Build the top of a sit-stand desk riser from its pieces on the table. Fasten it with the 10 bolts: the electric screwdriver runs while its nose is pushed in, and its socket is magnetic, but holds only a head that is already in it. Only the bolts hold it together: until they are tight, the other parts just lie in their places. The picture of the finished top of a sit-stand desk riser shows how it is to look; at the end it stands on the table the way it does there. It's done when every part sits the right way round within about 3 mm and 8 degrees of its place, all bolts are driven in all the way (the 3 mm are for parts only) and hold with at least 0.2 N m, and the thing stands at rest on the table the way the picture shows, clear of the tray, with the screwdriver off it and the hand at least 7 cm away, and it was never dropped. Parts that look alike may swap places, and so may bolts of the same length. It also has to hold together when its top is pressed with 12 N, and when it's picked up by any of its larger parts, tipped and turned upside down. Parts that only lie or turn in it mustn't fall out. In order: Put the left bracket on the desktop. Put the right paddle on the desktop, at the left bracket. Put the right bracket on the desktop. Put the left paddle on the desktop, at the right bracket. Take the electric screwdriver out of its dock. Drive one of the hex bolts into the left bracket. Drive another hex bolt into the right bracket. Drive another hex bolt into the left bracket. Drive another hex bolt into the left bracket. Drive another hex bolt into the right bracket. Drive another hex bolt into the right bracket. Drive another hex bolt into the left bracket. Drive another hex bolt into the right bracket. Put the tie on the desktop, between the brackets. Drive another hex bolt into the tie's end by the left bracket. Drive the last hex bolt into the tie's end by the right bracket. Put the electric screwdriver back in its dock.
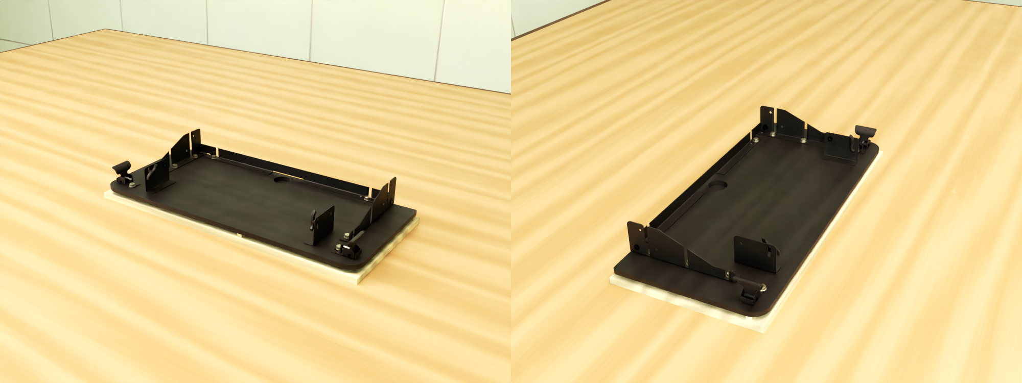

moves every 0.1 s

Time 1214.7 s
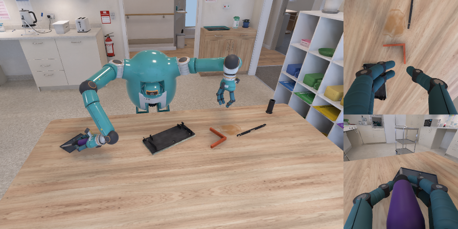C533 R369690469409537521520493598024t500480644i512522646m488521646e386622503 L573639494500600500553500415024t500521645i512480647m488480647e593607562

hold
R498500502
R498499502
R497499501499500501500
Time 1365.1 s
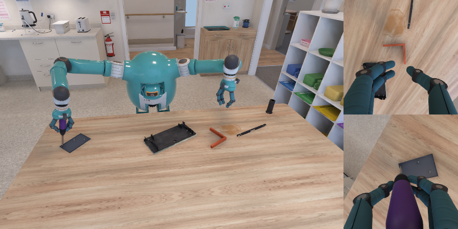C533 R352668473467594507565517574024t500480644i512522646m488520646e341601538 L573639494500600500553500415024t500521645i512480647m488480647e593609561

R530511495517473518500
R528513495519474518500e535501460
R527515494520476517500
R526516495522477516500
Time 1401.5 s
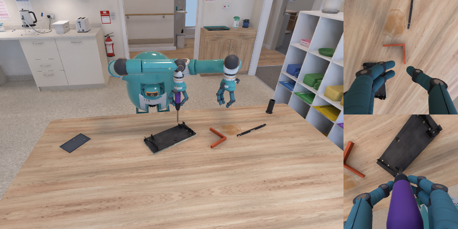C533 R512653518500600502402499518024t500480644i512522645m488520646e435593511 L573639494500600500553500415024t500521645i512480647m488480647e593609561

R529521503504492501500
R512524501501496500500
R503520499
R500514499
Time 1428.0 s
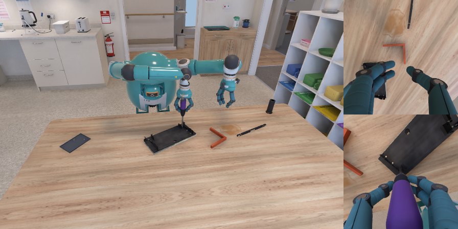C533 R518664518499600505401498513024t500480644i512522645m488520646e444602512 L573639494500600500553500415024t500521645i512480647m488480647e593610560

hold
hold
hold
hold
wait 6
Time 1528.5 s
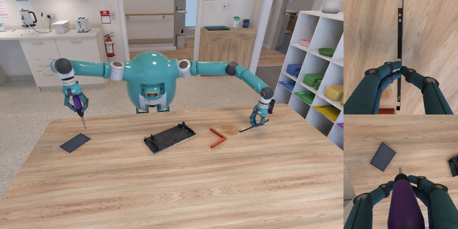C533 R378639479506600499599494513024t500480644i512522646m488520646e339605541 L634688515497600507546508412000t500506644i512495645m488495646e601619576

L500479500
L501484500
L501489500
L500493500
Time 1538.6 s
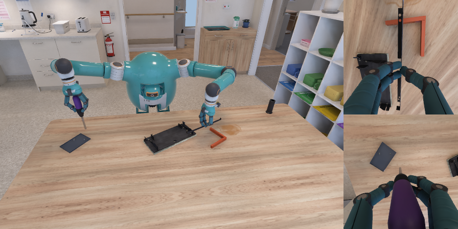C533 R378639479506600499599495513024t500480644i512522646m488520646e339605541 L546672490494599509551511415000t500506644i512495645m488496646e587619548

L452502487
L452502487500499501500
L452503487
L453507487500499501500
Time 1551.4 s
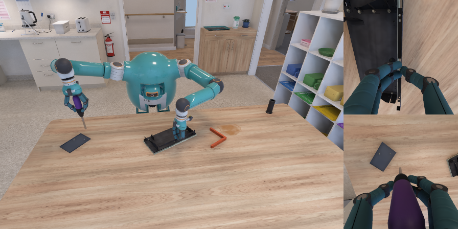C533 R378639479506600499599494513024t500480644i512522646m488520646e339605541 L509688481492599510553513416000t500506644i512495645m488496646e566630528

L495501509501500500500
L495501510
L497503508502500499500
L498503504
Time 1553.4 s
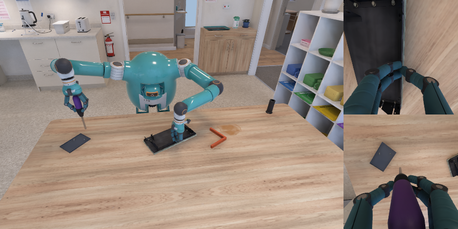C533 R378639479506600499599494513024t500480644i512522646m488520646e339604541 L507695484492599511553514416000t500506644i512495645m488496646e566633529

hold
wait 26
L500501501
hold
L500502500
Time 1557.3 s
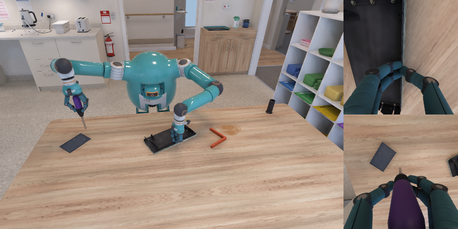C533 R378639479506600499599494513024t500480644i512522646m488520646e339604541 L507697484492599511553514416000t500506644i512495645m488496646e566633529

hold
hold
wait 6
Lt500485493i500513494m500514493
L501500500t500499500i500501500m500501500
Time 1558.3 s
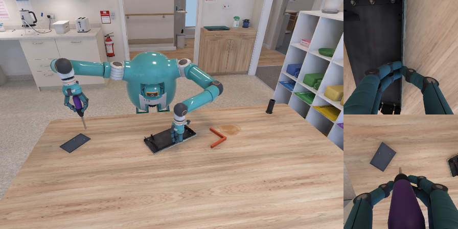C533 R378639479506600499599494513024t500480644i512522646m488520646e339604541 L507697484492599511553514416000t500507644i512495645m488496646e566633529

Lt500501500i500499500m500499500
Lt500502500i500497500m500497500
Lt500503499i500497499m500497499
Lt500503499i500497499m500497499
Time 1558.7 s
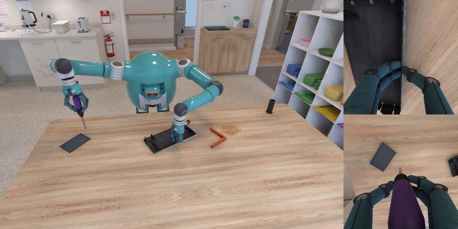C533 R378639479506600499599494513024t500480644i512522646m488520646e339604541 L507697484492599511553514416000t500509645i512492646m488493646e566633529

Li500498500m500498500
Lt500502501i500498501m500496501
Lt500502501i500497501m500496501
Lt500502501
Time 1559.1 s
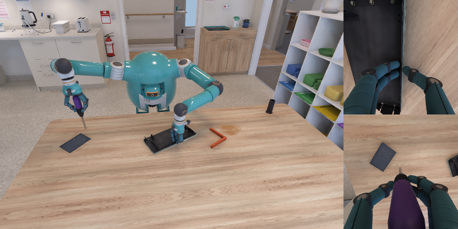C533 R378639479506600499599494513024t500480644i512522646m488520646e339604541 L507697484492599511553514416007t500512645i512489646m488489646e566633529

L500496500
L500491499
L501484498
L502479497
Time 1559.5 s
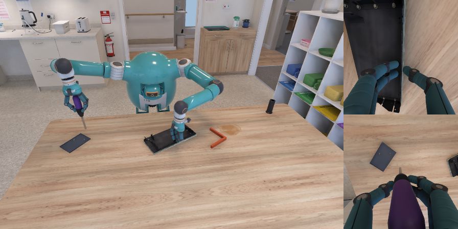C533 R378639479506600499599494513024t500480644i512522646m488520646e339604541 L507692483492599511553514416009t500513645i512488646m488487647e566632529

L502478497t500501501
L501481498
L501485499
L501490499
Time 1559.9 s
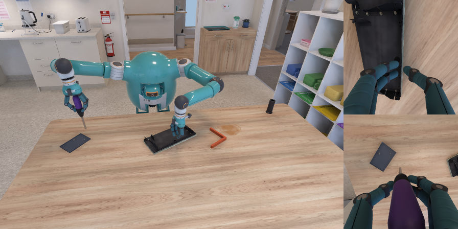C533 R378639479506600499599494513024t500480644i512522646m488520646e339604541 L508684482492599511553514416010t500514646i512488646m488487647e566628528

L501495499
L500498500
hold
hold
hold
hold
Ri500475490
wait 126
Ri500475489
hold
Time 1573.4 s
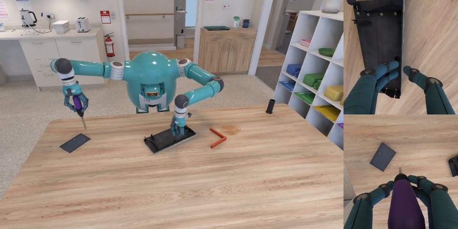C533 R378639479506600499599494513024t500480644i512522646m488520646e339604541 L508684482492599511553514416010t500514646i512488646m488487647e566627528

hold
hold
hold
hold
hold
hold
hold
hold
hold
hold
hold
hold
hold
hold
hold
hold
hold
hold
hold
hold
hold
hold
hold
hold
hold
hold
hold
hold
hold
hold
hold
hold
hold
hold
hold
hold
hold
hold
hold
hold
hold
hold
hold
Ri500475490
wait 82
R498500501500498500500 L500495500
R494504503500494500500 L500484500
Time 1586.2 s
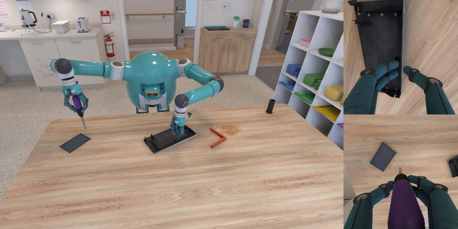C533 R377640480506600499599494515024t500480644i512522646m488520646e339604541 L508682482492599511553514416010t500514646i512488646m488487647e566627528

R490507505500490500500 L505473502500498500500
R487510507500485500500 L514466507500496500500
R486510507500482500500 L525466511499493499500
R487510506500480500500 L535474514499491498500
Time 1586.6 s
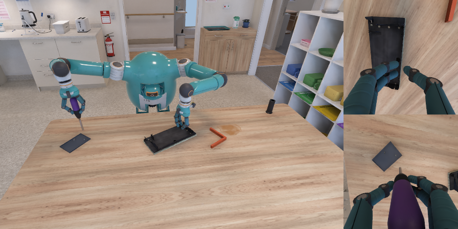C533 R372644482506600500593495537024t500480644i512522646m488520646e336604546 L516668486492599509559512420010t500514646i512488646m488487647e571620532

R488509506500480500500 L541481517500490498500
R489508505500481500500 L543485518500489498500
R489508505500481500500 L543487518500487498500
R490508505500481500500 L543488518500486497500
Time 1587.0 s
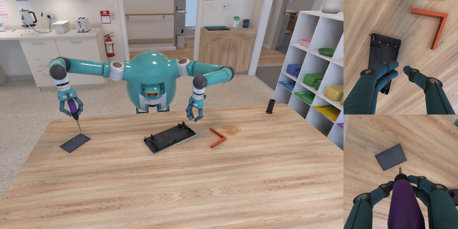C533 R367649484506600502578494563024t500480644i512522646m488520646e334604550 L534662493494600508573510432010t500514646i512488646m488487647e583616544

R490508505500481500500 L544487518500486497500
R490507505500481500500 L543487518499486497500e521486535
R490508505500481500500 L542487518499486498500
R490508505500480500500 L543487518499485498500
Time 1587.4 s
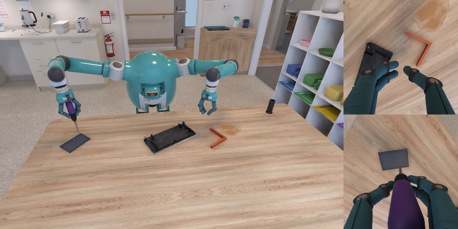C533 R362653486505600504557494582024t500480644i512522646m488520646e333603553 L553656501496600505586506449010t500514646i512488646m488487647e593610559

R490509505500480501500 L543488518499485498500
R490508505500481500500 L543487517499486498500
R489509505500481500500 L543488517499487498500
R489509505500481500500 L543488517499487498500
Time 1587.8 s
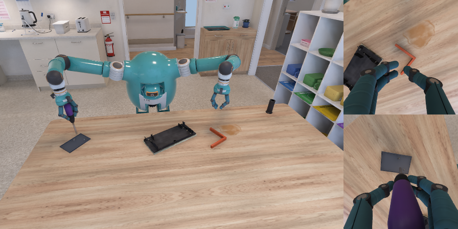C533 R358657489503600505530494595024t500480644i512522646m488520646e332603556 L571651509498600502595503468010t500514646i512488646m488487647e598607575

R489511506500481500500 L544488517499488498500
R488513507500481500500 L544488517499489498500
R489514506500483500500 L540489516499490498500
R493514504500488500500 L533491514499493499500
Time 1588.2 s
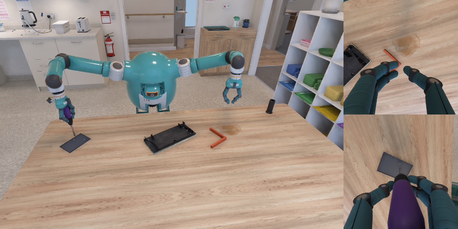C533 R353663491502600506505494600024t500480644i512522646m488520646e332602559 L589646516500600500599500484010t500514646i512488646m488487647e600604587

R496513502500493500500 L525493510500496499500
R499509501 L516495506500497499500
R500505500 L509497504
L505499502
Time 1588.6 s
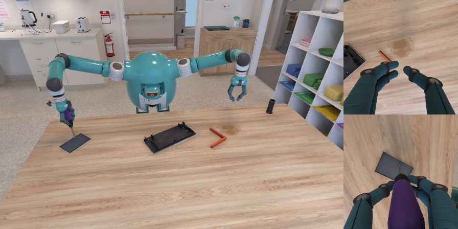C533 R352667491502600506501494600024t500480644i512522646m488520646e331602560 L595644519500600500599500487010t500514646i512488646m488487647e600603591

hold
hold
hold
hold
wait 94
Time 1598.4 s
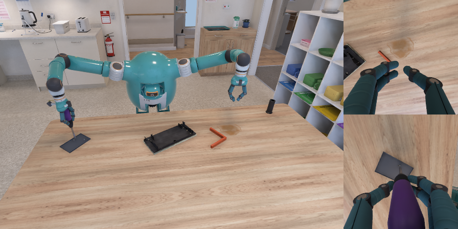C533 R352667491502600506501494600024t500480644i512522646m488520646e331602560 L596644519501600500599499487010t500514646i512488646m488487647e600603591

R498500501499500500500e499503503
R495501502
R494502502498500500500
R494502502
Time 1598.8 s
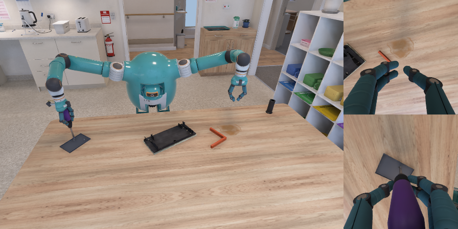C533 R350668492502600504501496600024t500480644i512522646m488520646e331603562 L596644519501600500599499487010t500514646i512488646m488487647e600603591

R497503502
R499503500
R500502500
R500501500
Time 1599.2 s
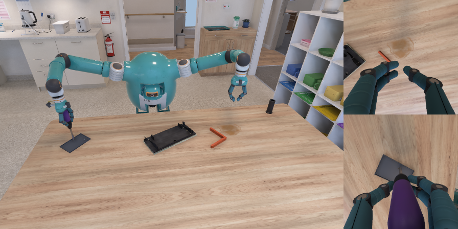C533 R350669492502600504501496600024t500480644i512522646m488520646e331603562 L596644519501600500599499487010t500514646i512488646m488487647e600603591

hold
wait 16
R500500500
R500500499500505500500
R499500497500511500500
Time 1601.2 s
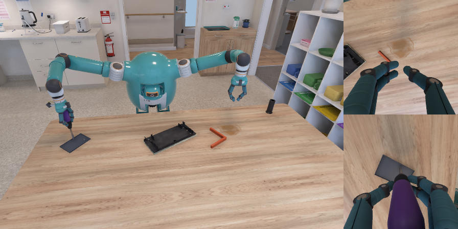C533 R350669492502600503504496600024t500480644i512522646m488520646e331603562 L596644519501600500599499487010t500514646i512488646m488487647e600603591

R497500494500520500500
R495500491500528500500
R495500490500533500500
R495500490500535500500
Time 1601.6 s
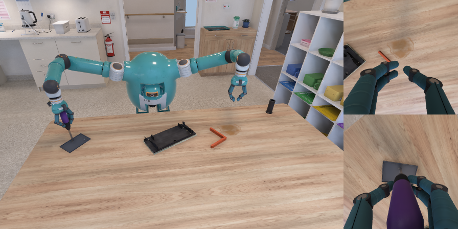C533 R348669489503600503541496591024t500480644i512522646m488520646e331604560 L596644519501600500599499487010t500514646i512488646m488487647e600603591

R495500490499535500500
R494500489499535501500
R494500489500535501500
R495500490500536500500
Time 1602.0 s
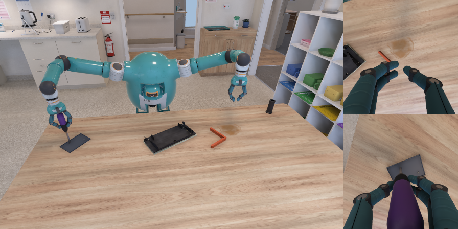C533 R346669484504600500581497559024t500480644i512522646m488520646e332605557 L596644519501600500599499487010t500514646i512488646m488487647e600603591

R494500490500536500500
R494500490500535500500
R494500490500535500500
R494500491499535501500
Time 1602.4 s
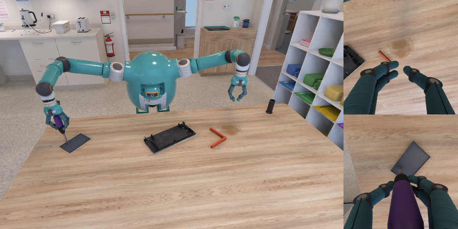C533 R343670480504600499600496509024t500480644i512522646m488520646e332606554 L596644519501600500599499487010t500514646i512488646m488487647e600603591

R494500491499536501500
R493499492500534500500
R492499493500525500500
R491499495500516500500
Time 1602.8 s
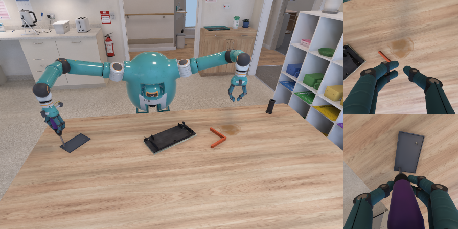C533 R340669476502600497593497463024t500480644i512522646m488520646e333607552 L596644519501600500599499487010t500514646i512488646m488487647e600603591

R492499499
R494499501499502500500
R495499501
R497499501
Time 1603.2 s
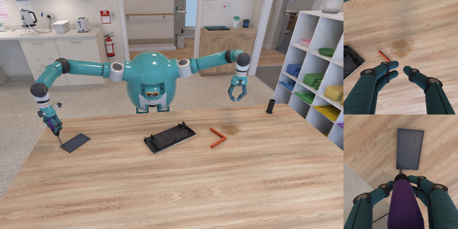C533 R338669476502600496590496457024t500480644i512522646m488520646e333607552 L596644519501600500599499487010t500514646i512488646m488487647e600603591

R499498500
R502495499501498502500
R509491498502489506500
R517489496504480511500 L500500500
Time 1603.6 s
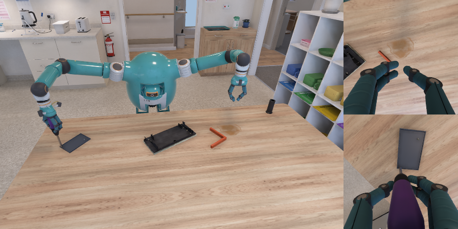C533 R339668476499600498593500463024t500480644i512522646m488520646e333608551 L596644519501600500599499487010t500514646i512488646m488487647e600603591

R523493495506474514500
R525498494508471515500e510505476
R525502495510469515500
R525503495512470515500
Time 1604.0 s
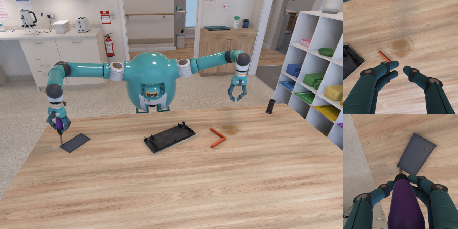C533 R348667473477597504597523505024t500480644i512522646m488520646e337610542 L596644518501600500599499487010t500514646i512488646m488487647e600603591

R525506496514471515500
R524508495516472514500
R522510496518473513500
R522510496519473513500e524508471
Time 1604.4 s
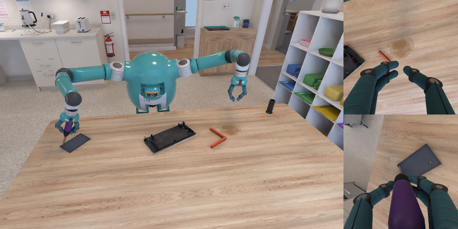C533 R358670472454588511579535551024t500480644i512522646m488520646e345615529 L596644519501600500599499487010t500514646i512488646m488487647e600603591

R522512496521474512500e527502471 Le500499501
R521513496522476511500e531496471
R519517497524477512500e534498472
R519511495524478511500e537492474 Le500500501
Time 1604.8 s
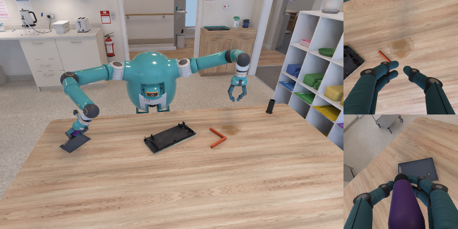C533 R366675470434573516547524585024t500480644i512522646m488520646e358615516 L596644518501600500599499487010t500514646i512488646m488487647e600602591

R518517498527479510500e542495473
R516517499528481510500e544499476 Le500504500
R516515497528482509500e548500478
R514517497528484509500e549506480 Le500497501
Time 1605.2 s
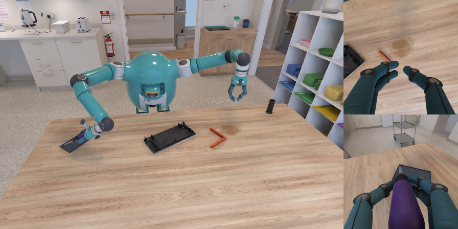C533 R373682469418554521518490598024t500480644i512522646m488520646e377614506 L596644519501600500599499487010t500514646i512488646m488487647e600603591

R511517498525488508500
R509514499520492506500
R505509499513495503500
R503508500507497501500
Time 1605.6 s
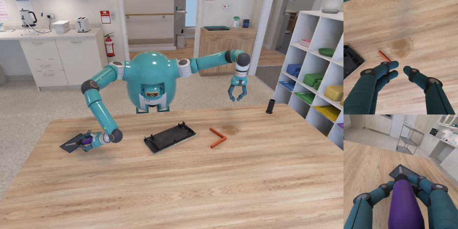C533 R376688468411539523507462592024t500480644i512522646m488520646e390621501 L596644518501600500599499487010t500514646i512488646m488487647e600603591

R501504500
hold
R500500500500500500500
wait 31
Rt500527486
hold
hold
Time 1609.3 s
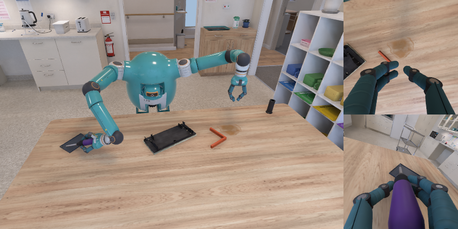C533 R376690468410538523507460591024t500480644i512522646m488520646e391623501 L596644519501600500599499487010t500514646i512488646m488487647e600603591

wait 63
R498499500
R494500500501500499500e498496500
R489501501
R486501501501500499500
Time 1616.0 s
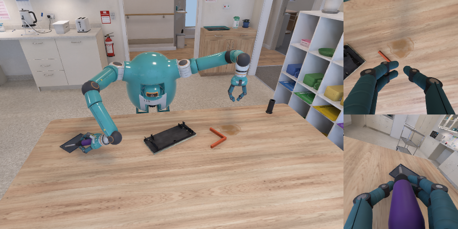C533 R374690468411539524506459591024t500480644i512522646m488520646e390622501 L596644518501600500599499487010t500514646i512488646m488487647e600604591

R488500501501500499500
R493501501
R497501501
hold
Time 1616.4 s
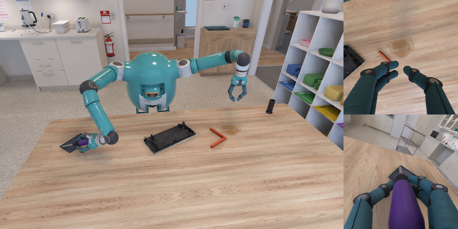C533 R370690469411539524506458591024t500480644i512522646m488520646e387621502 L596644519501600500599499487010t500514646i512488646m488487647e600604591

R499500500
hold
hold
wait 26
R499500500
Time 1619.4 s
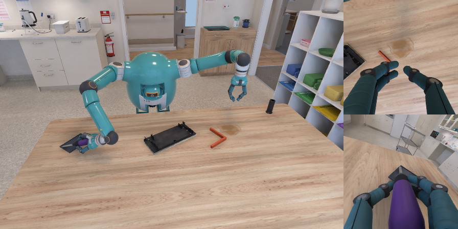C533 R370691469411539524506458591024t500480644i512522646m488520646e387622502 L596644519501600500599499487010t500514646i512488646m488487647e600604591

hold
R498501501
R497500501
R497500502499500500500
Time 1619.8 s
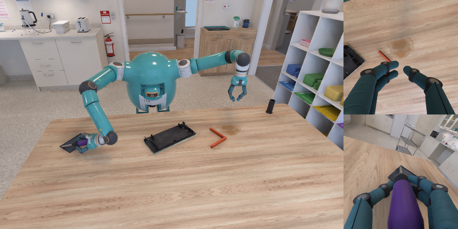C533 R369691469411539524506458591024t500480644i512522646m488520646e386622502 L596644519501600500599499487010t500514646i512488646m488487647e600604591

R498499502
R498499502498500500500
R498499501496502501500
R498499500494503501500
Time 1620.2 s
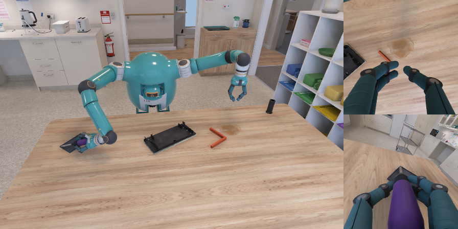C533 R368691470411539524508462592024t500480644i512522646m488520646e385621502 L596644519501600500599499487010t500514646i512488646m488487647e600604591

R499499500493503501500
R499499501492503502500
R500499501491503502500
R500499501491503502500
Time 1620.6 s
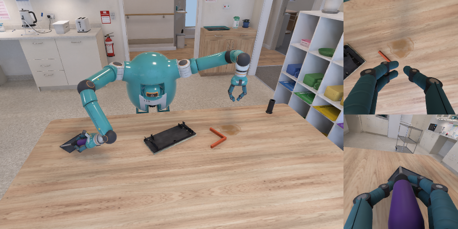C533 R368691470411540523513475596024t500480644i512522646m488520646e384621503 L596644519501600500599499487010t500514646i512488646m488487647e600604591

R500499500491504502500
R500499500491504502500
R500499501491504501500
R500499501493503501500
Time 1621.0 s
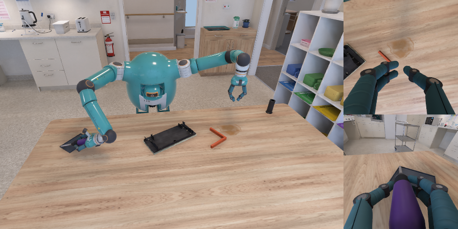C533 R368691470412541523519488597024t500480644i512522646m488520646e383621503 L596644519501600500599499487010t500514646i512488646m488487647e600604591

R500499500495502501500
R500500500496501501500
hold
hold
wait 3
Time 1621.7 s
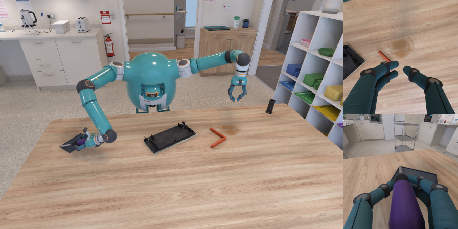C533 R368691470412541522521492598024t500480644i512522646m488520646e383621503 L596644519501600500599499487010t500514646i512488646m488487647e600604591

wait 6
R501499500
R502498500t500527487
R506496499
R512495498
R515495497e513498497
